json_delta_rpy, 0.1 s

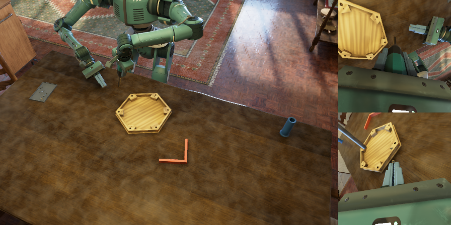R 435 -23 107, 36 74 -56, 70 -62 -36, 2. L 456 124 274, -15 -31 -94, -47 -81 35, 34. Base. Camera 1259 703 1111, -59 -24 -77, -38 92 0

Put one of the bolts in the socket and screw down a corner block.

{"right": {"position": {"x": -2.1, "y": 13.7, "z": 0.2}, "rotation": {"roll": -0.7, "pitch": -5.2, "yaw": 3.0}, "grip": 0.00}, "left": {"grip": 0.00}}
